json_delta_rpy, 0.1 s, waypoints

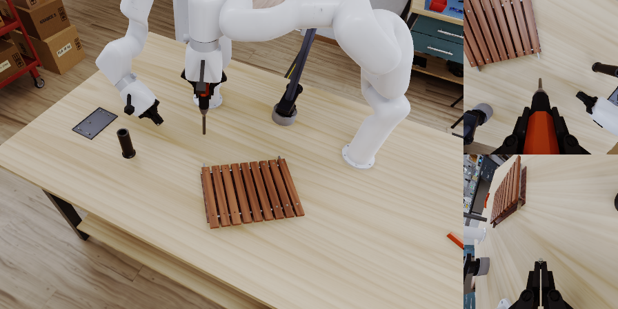R 320 -409 71, 10 77 -63, 40 -61 -69, 2. L 329 -205 300, -1 0 -100, 40 -92 0, 30. Camera 958 134 887, -59 -21 -78, -42 90 8

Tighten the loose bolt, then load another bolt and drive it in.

{"right": {"position": {"x": 0.7, "y": 88.3, "z": 3.1}, "rotation": {"roll": 3.1, "pitch": -33.6, "yaw": 18.7}, "grip": 0.00}, "left": {"position": {"x": 0.0, "y": 0.1, "z": 1.1}, "rotation": {"roll": -0.3, "pitch": -0.1, "yaw": 0.5}, "grip": 0.00}}
